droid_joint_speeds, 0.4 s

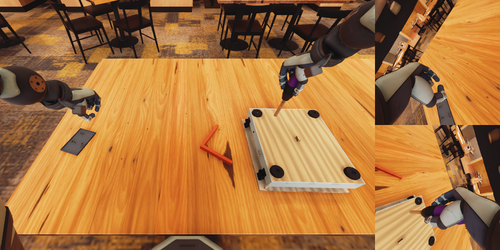R joints 154 44 49 96 67 -23 -64, 507 -285 269, -4 -18 -98, 93 34 -10, 25, tips 13 15 105, 18 53 106, 4 53 106, -10 46 103. L joints 161 -13 -38 121 -43 -11 -11, 473 276 197, 1 0 -100, -99 13 -1, 4, tips 14 -28 90, 15 -51 92, 5 -36 62, -8 -34 56. Torso joints 587. Base. Head 0 50. Camera 131 -1 556, 64 0 -77, 0 -100 0

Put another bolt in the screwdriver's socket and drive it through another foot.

[0.00, 0.00, 0.00, 0.00, 0.00, 0.00, 0.00, 0.87, 0.000, 0.000, 0.000, 0.000, 0.000, 0.000, 0.000, 0.000, 0.000, 0.000, 0.000, 0.000, -0.07, -0.20, 0.04, 0.11, 0.34, 0.19, 0.63, 0.95, 0.000, 0.000, 0.000, 0.000, 0.000, 0.000, 0.000, 0.000, 0.000, 0.000, 0.000, 0.000, 0.000, 0.000, 0.000, 0.000, 0.00, 0.00]
